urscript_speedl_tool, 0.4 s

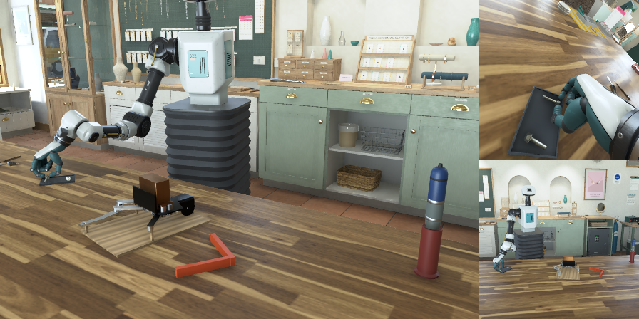R -685 467 1433, 1 99 -10, -99 0 -16, 5, tips 18 32 107, 18 62 108, 7 43 74, -10 40 66, -22 39 59. Base. Camera 474, 0 27 96, 100 0 0

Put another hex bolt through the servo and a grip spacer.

speedl(in_tool([0.002, -0.019, 0.008, -0.04, -0.01, 0.38]), a=5)
rq_move(240)
set_thumb([0.000, 0.000, 0.000])
set_index([0.000, 0.000, 0.000])
set_middle([0.000, 0.000, 0.000])
set_ring([0.000, 0.000, 0.000])
set_little([0.000, 0.000, 0.000])
set_base([0.000, 0.000, 0.000])
